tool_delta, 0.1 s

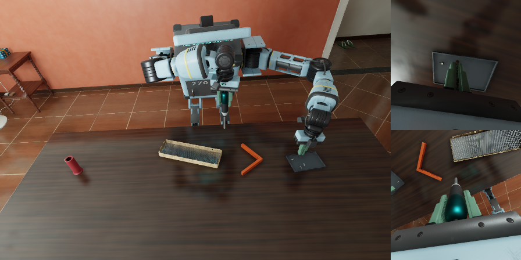R 81 597 781, 0 100 -1, -96 1 26, 34. L 435 846 685, -11 99 -3, 99 11 2, 2. Base. Camera 887, -6 69 72, 100 8 0

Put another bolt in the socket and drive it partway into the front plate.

R499501502500500500486 L514453500517509478499
